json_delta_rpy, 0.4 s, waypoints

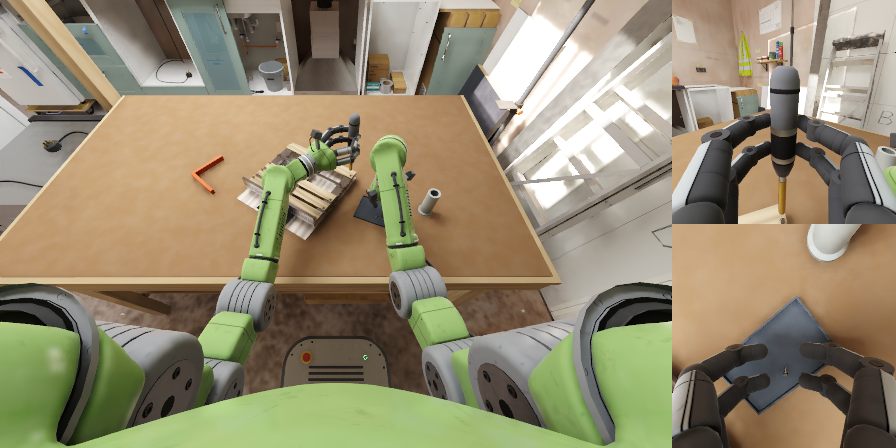R 543 -158 789, 10 -14 -99, -88 -47 -2, 30, tips 18 -23 131, 18 23 131, -18 23 131, -18 -23 131. L 679 -47 958, 64 -77 2, -77 -64 -1, 23, tips 18 19 146, 18 -20 146, -18 -20 146, -18 19 145. Base. Head 0 58. Camera 103 0 1406, 53 0 -85, 0 -100 0

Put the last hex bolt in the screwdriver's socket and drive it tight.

{"right": {"position": {"x": -1.7, "y": 1.0, "z": -4.5}, "rotation": {"roll": 6.8, "pitch": 5.0, "yaw": -1.4}, "thumb": {"thumb_x": 0.0, "thumb_y": -0.2, "thumb_z": 0.2}, "index": {"index_x": 0.0, "index_y": -0.8, "index_z": -0.1}, "middle": {"middle_x": 0.0, "middle_y": 0.2, "middle_z": -0.1}, "ring": {"ring_x": 0.0, "ring_y": -0.1, "ring_z": -0.1}}, "left": {"position": {"x": -0.7, "y": -0.1, "z": -1.2}, "grip": 0.07, "thumb": {"thumb_x": -0.1, "thumb_y": -30.1, "thumb_z": -16.0}, "index": {"index_x": 1.0, "index_y": 44.0, "index_z": -27.0}, "middle": {"middle_x": 1.0, "middle_y": 43.0, "middle_z": -26.0}, "ring": {"ring_x": 1.0, "ring_y": -42.0, "ring_z": -26.0}}, "base": {"forward": -0.1, "left": -0.1, "turn_left": 0.0}}
